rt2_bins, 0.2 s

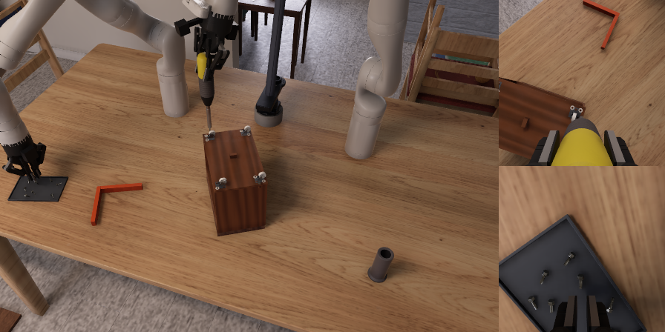R 530 -564 56, 0 0 -100, -96 29 0, 8. L 336 -74 396, 23 -21 -95, -65 -76 1, 37. Camera 1150 309 967, -67 -22 -71, -32 95 1

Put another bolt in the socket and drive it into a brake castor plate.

0 127 126 129 128 128 115 177 129 128 126 128 128 128 179
